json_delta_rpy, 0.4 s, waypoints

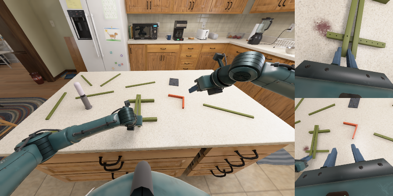R 491 -249 263, 63 11 -77, 18 -98 0, 45. L 474 65 42, 49 -1 -87, -3 -100 0, 17. Base. Head -2 39. Camera 115 -3 523, 78 -3 -63, -4 -100 0

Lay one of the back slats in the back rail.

{"right": {"position": {"x": 0.0, "y": -0.1, "z": 0.0}}, "left": {"position": {"x": -0.7, "y": -0.2, "z": -6.1}, "rotation": {"roll": 0.0, "pitch": -0.1, "yaw": 0.0}, "grip": 0.00}, "base": {"forward": 0.0, "left": -0.1, "turn_left": 0.0}}
